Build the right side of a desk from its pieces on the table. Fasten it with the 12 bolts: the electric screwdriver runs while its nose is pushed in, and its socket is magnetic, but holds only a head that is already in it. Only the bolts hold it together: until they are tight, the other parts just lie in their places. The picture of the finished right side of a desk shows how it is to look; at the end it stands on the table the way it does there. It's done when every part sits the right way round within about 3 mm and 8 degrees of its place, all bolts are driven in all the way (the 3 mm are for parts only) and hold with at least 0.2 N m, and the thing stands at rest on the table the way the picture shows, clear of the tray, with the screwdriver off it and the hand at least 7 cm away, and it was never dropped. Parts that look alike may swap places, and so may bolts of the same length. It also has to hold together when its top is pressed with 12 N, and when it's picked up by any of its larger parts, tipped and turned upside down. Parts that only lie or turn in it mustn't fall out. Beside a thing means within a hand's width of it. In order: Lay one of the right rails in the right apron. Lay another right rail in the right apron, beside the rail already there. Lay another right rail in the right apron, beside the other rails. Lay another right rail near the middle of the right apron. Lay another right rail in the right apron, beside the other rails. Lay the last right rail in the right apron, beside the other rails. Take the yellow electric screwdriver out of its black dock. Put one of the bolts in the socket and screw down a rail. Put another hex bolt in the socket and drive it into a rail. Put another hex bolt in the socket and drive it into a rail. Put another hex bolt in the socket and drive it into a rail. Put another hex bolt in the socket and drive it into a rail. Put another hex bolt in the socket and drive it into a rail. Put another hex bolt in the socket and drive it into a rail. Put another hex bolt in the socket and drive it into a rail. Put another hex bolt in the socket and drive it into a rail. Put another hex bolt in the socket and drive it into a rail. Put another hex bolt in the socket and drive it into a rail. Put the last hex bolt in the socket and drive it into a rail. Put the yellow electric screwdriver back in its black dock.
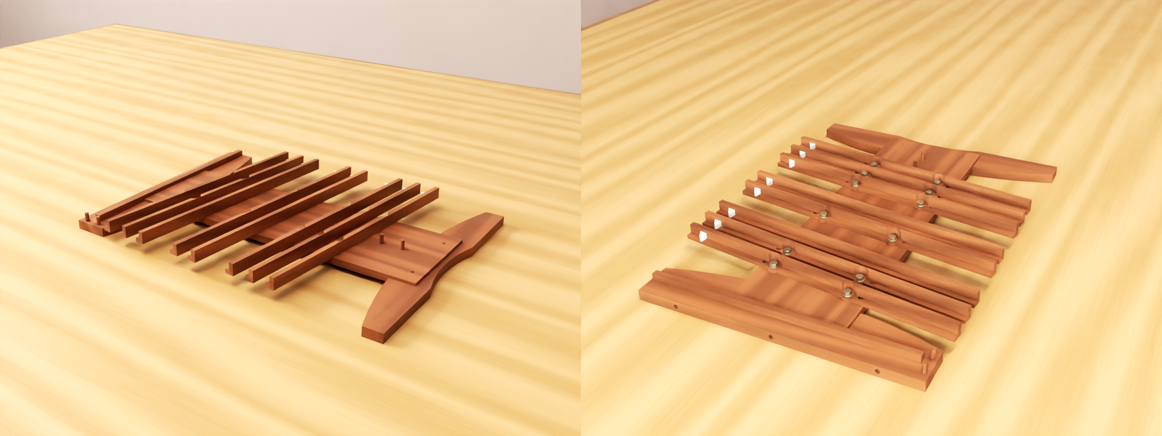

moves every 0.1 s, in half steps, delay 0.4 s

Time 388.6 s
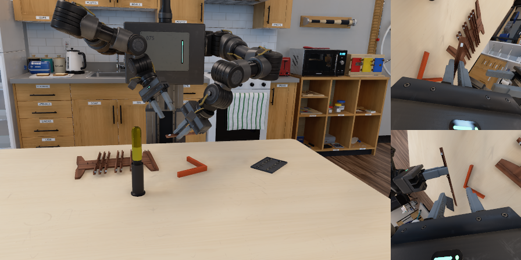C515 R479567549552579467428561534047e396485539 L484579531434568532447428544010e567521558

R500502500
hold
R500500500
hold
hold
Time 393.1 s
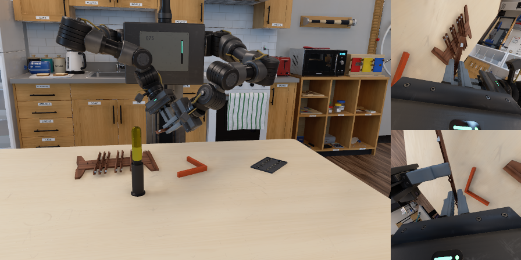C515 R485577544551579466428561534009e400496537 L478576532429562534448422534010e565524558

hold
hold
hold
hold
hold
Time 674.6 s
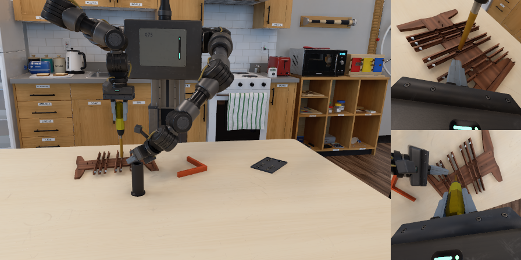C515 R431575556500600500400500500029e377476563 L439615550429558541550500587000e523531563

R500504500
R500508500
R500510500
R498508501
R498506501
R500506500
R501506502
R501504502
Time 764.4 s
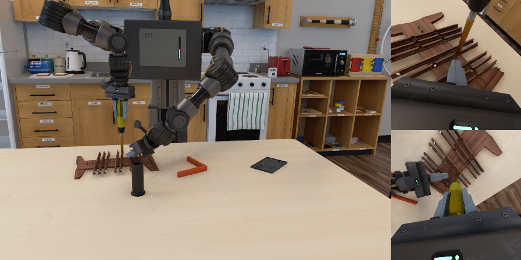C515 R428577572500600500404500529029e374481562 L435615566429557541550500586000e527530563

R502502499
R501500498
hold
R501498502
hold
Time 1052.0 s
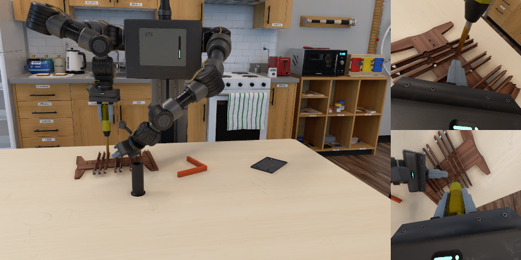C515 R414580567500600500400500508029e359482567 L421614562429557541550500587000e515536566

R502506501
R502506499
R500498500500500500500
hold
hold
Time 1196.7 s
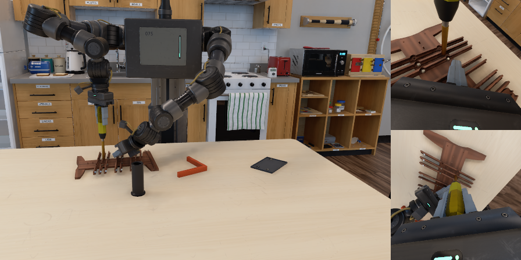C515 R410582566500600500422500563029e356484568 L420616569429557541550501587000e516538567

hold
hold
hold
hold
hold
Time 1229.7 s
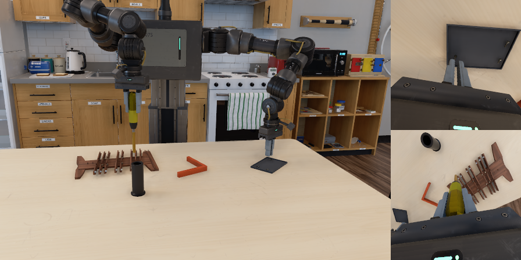C515 R448562535500600500401500517029e397471562 L582617586500600500428500430008e616509620

L498512501
L498512501
L500508500
L500504500
L500502500
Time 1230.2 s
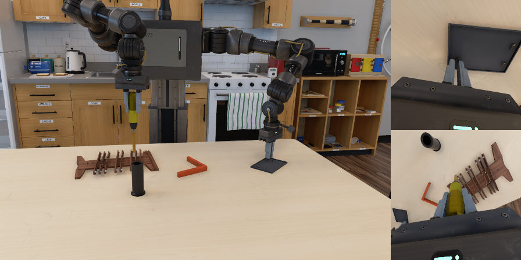C515 R448562535500600500401500517029e397471562 L583620586500600500430500429008e615511619

hold
hold
hold
hold
hold
hold
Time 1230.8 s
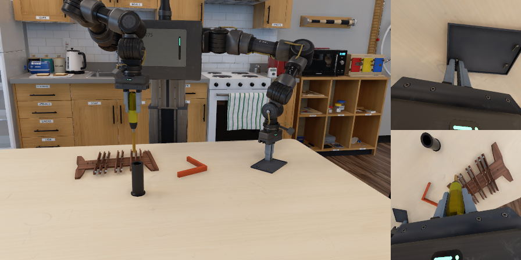C515 R448562535500600500401500517029e397471562 L583622586500600500430500429008e615511618

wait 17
L500500500500500500492
hold
hold
hold
hold
hold
hold
hold
hold
hold
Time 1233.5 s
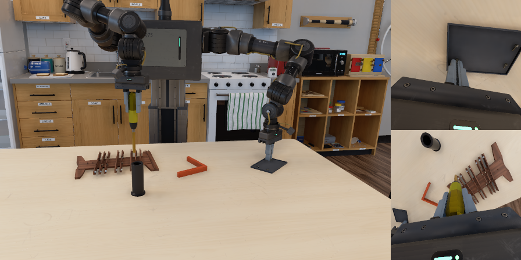C515 R448562535500600500401500517029e397471562 L583622586500600500430500429002e615511618

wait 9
L501498502
L500492500
L497482497
L486468485499506504500
L472460474496514509500
L456458460493524514500
L440460446491534519500
L426464435490540523500
L416466427486542525500
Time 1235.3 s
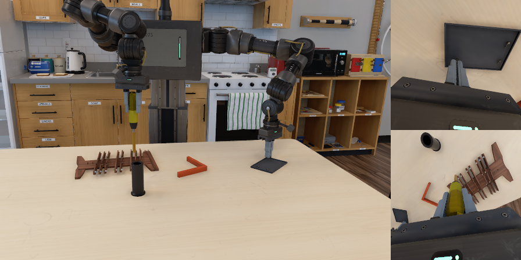C515 R448562535500600500401500517029e397471562 L579615582496600498425496433002e616509619

L414472426482544526500e480496458
L416476427480544526500
L415478432478544527500
L410480437474544526500
L403480439469544525500
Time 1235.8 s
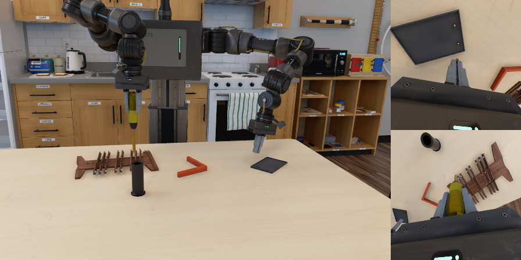C515 R448562535500600500401500517029e397471562 L561607567477597493411476462002e612507611

L400484444468542525500
L395486448466542526500e471522460
L396490454463542525500
L397492457461540523500
L400496461459536524500
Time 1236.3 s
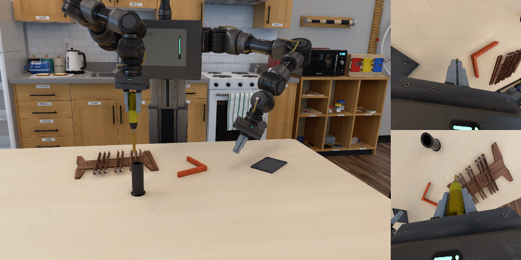C515 R448562535500600500401500517029e397471562 L537602550451586486413452507002e606511601

L398498470456534522500
L396500476454532523500
L395504479454530521500e455550471
L393508481452528521500
L390512484449524520500
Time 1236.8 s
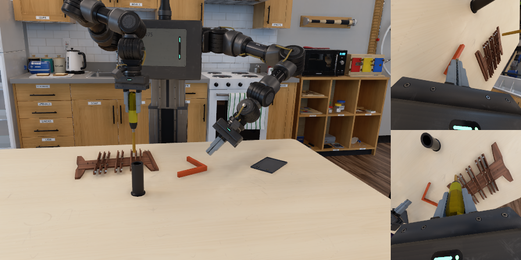C515 R448562535500600500401500517029e397471562 L511601539429568480434447553002e597520592

L392516490449522520500
L389518495449520518500
L390518499449516518500
L397518503455512516500e422568488
L407516507462510514500
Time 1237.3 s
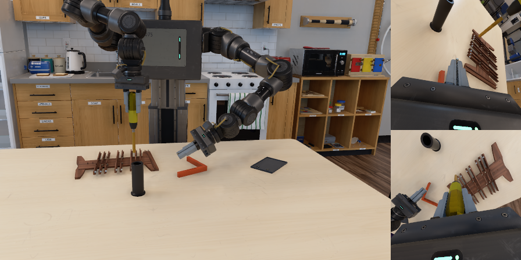C515 R448562535500600500401500517029e397471562 L483603534413544476460468586002e583535585

L421508501474506509500
L436500495485502504500
L450496491492500502500
L460496490
L473498491
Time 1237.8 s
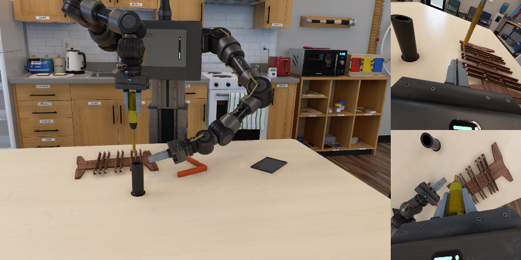C515 R448562535500600500401500517029e397471562 L457606534406523474473497596002e564551582

L482498495
L493498498
L496498501
hold
hold
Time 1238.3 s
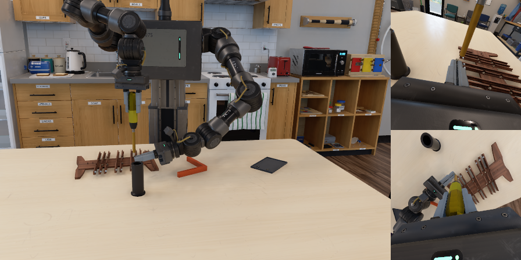C515 R448562535500600500401500517029e397471562 L448606532406521474473500596002e556553580

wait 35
R499498498500504500500
R498502492500516500500
R499506488500526500500
R499506490500532500500
R499506496500532500500 L500498500
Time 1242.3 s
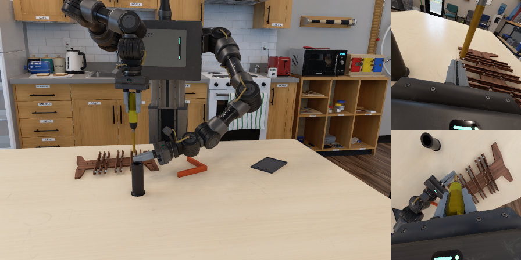C515 R448562535500600500402500518029e397471562 L447606532406521474473500596002e556553579

R500504500500532500500
R502502499500530500500
R502502499500526500500e502496501
R500504500500522500500e505488503
R500502500498514501500
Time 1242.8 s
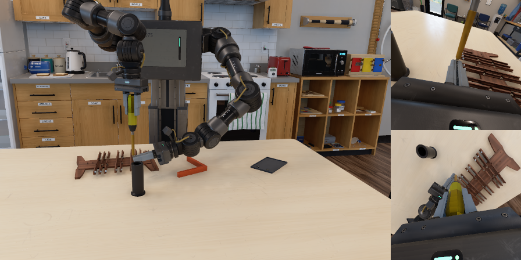C515 R448564533500600500410500543029e397474561 L447606532406521474473500596002e556553579

R500500500500510500500
R498500499500510500500
R496500501500514500500
R497500503498514501500
R500498506498510501500
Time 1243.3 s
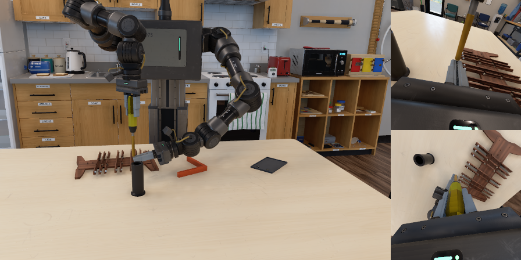C515 R448564532500600501418500558029e398474561 L448606532406521474473500596002e556552579

R502498506500498500500
R505498503501486502500
R504498501502476501500
R504498499502474499500
R499498498501480498500
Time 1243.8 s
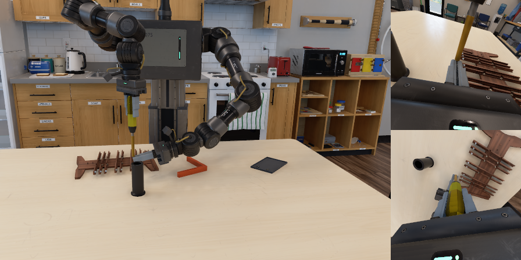C515 R448565533500600500422501563029e396474561 L447606532406521474473500596002e556552579

hold
R498496501500504500500
R501498502500512500500
R502498501500514500500
R501498502499510498500
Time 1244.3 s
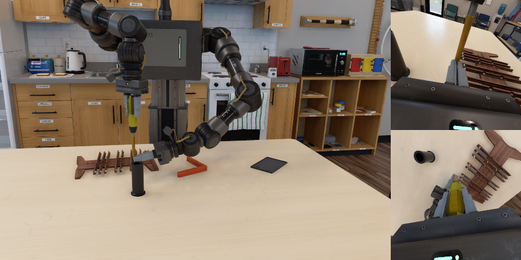C515 R448565532500600500414500550029e398474561 L448606532406521474473500596001e556552579

R500498500499506498500
hold
hold
R501498502
hold
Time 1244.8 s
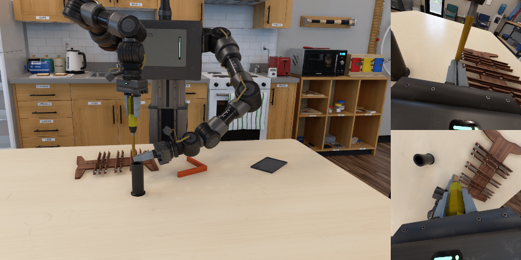C515 R448565533500600500418500558029e397474561 L448605532406521474473500596001e556552579

hold
hold
hold
hold
hold
hold
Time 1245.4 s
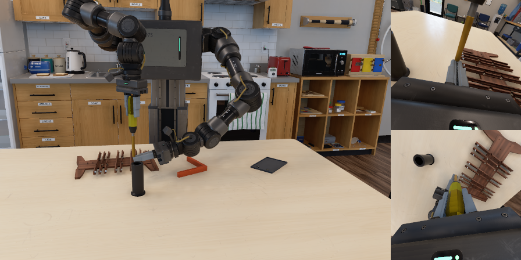C515 R448565533500600500419500558029e397474561 L448605532406521474473500596001e556552579

hold
hold
hold
hold
hold
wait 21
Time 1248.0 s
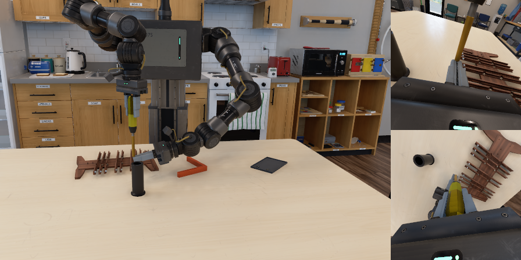C515 R448565533500600500419500558029e397474561 L448605532406521474473500596001e556552579

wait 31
L500500500500500500514
L500500500500500500509
hold
hold
R498496501 L501500502
R494490500 L504500505501498498500
R484480500 L503502512503496495500
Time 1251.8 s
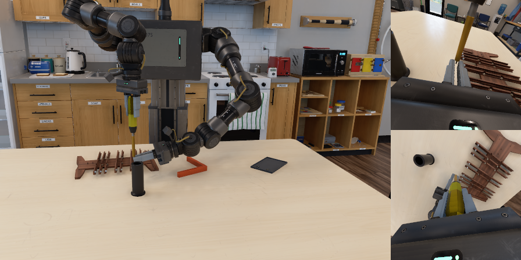C515 R448565533501600500419500558029e397474561 L448606532406521474473500596011e556553580

R471468506 L495502520504490493500
R456460514e458466513 L481504530507484488500
R438458523 L463506539510476483500
R423464531 L448508543513472478500
R413480538 L439510550514468475500
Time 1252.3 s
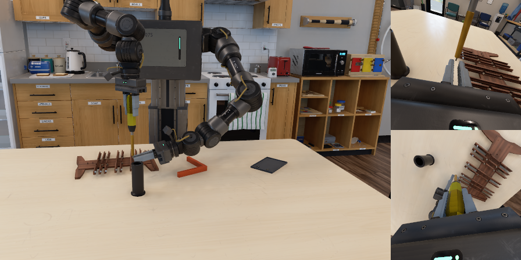C515 R446562532501600500419500558029e393472562 L448606533407523472471499596010e557552580

R412502543 L437510550515466477490e435522497
R416528542 L437512550513466478500
R425546537 L442510545511468478500
R436556530e441532512 L451516540509472481500
R447558525 L462520529507478488500
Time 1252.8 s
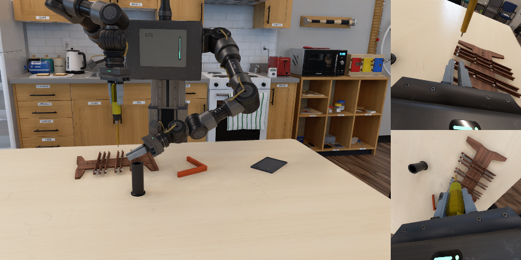C515 R428555540501600500419501558029e373466567 L436608544421542455450497586010e549556580

R463552518 L478522518504488493500
R478542512 L492518508501494496500
R491528505 L501512504
R497516503 L502508501
hold
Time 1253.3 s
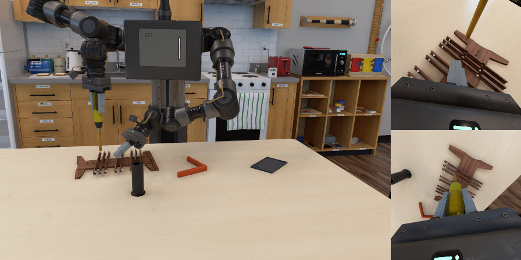C515 R411568548501600500419501558029e358475569 L423612554441557443430499572000e531563582

hold
hold
hold
hold
hold
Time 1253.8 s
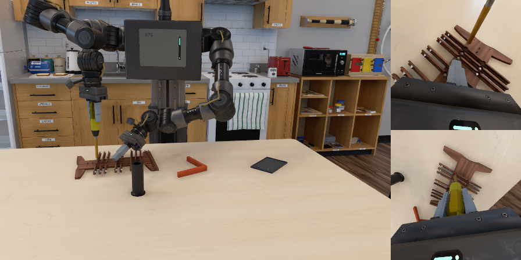C515 R409574549501600500419501558029e357478569 L423614555442558442429500571000e530564583

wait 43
R500502500
R500508500
R498512501
R499512502
R501510502
R501508502
R501506502
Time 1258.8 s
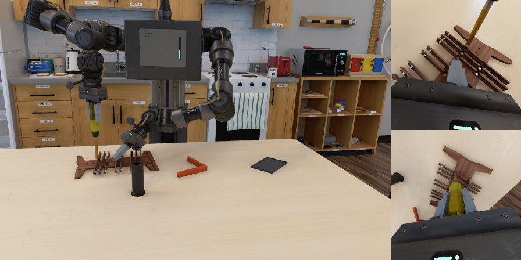C515 R408576549501600500419500558029e357479569 L423614555442558442429500571000e530564583

R501506502
R502506499
R502504499
R500504500
R500502500
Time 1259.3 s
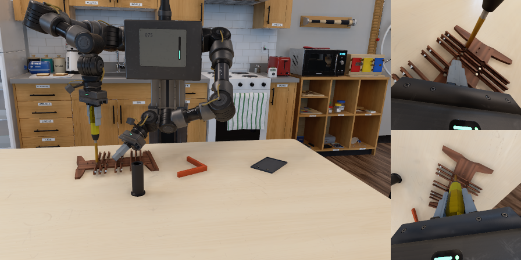C515 R408578549501600500419501558029e357481568 L423614555442558442429500571000e530564583

R499500498
hold
R501496502
R499496504
R497496503
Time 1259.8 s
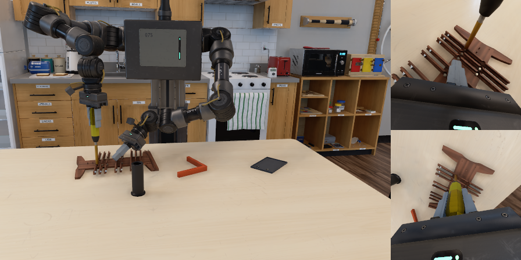C515 R408580548501600500419501558029e357482568 L423614555442558442429500571000e530564583

R496498501
R498498499
R500500500
hold
R501502502
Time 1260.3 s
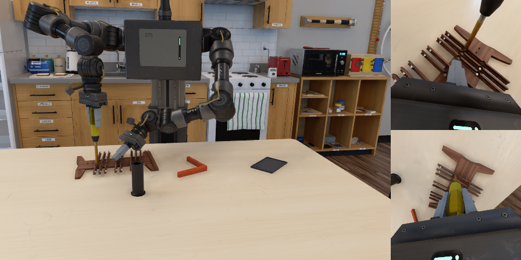C515 R408579549501600500419501558029e356482568 L423614555442558442429500571000e530564583

R501504502
R500506500501500502500
R500506500e507498496
R500508500
R500498500
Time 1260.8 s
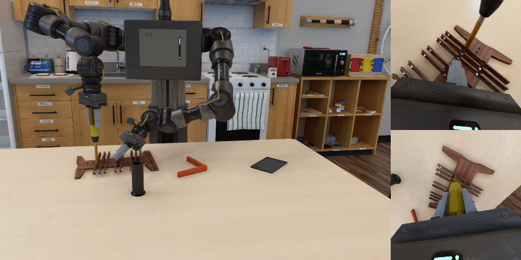C515 R408580549501600500419501558029e357483568 L423614555442558442429500571000e530564583

hold
hold
hold
hold
hold
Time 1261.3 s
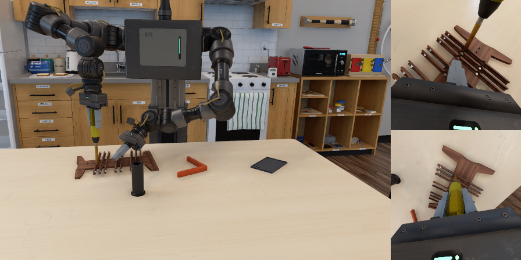C515 R408580549501600500419500558029e357482568 L423615555442558442429500571000e530563583

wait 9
R498500501 L500500500
R499502502 L500504500
R498506501 L500506500
R500508500 L500506500
R500510500 L500506500
L500506500
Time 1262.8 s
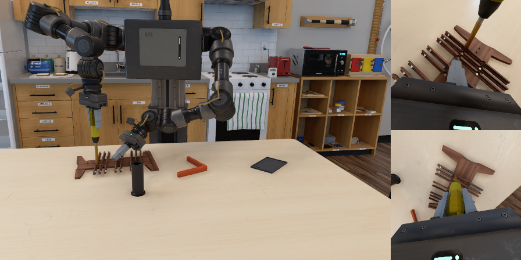C515 R408580549501600500419501558029e357482568 L423615555442558442429500571000e530563583

L500506500
hold
R498506499
L502506499
R499508498
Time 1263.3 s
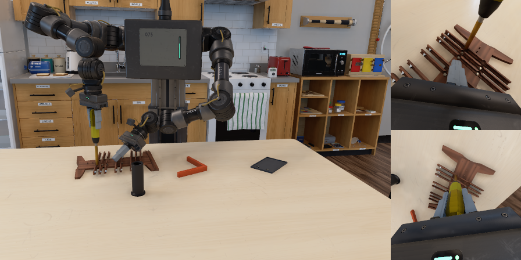C515 R408581549500600500419501558029e358483568 L423615555442557442429500571000e529564583

R502508499
hold
hold
hold
R498506501
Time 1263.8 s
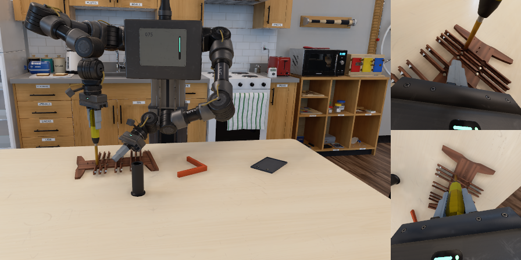C515 R408581549500600500419500558029e358483568 L423616555442557442429500571000e529564584

hold
hold
R500506500
hold
hold
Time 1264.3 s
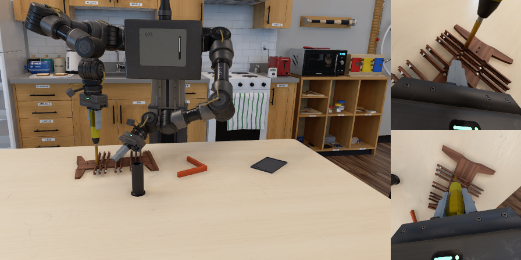C515 R408581549500600500419501558029e358483568 L423616555442557442429500571000e529564584

R498508501
hold
hold
hold
R499506498
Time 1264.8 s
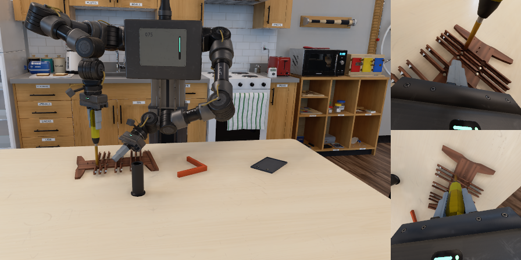C515 R409581549500600500419500558029e358483568 L423616555442557442429500571000e529564584

hold
hold
R500508500
hold
hold
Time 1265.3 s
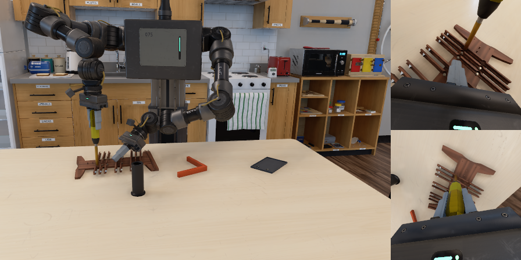C515 R408582548501600500419500558029e358483568 L423616555442557442429500571000e529564584

hold
hold
R501508502
hold
hold
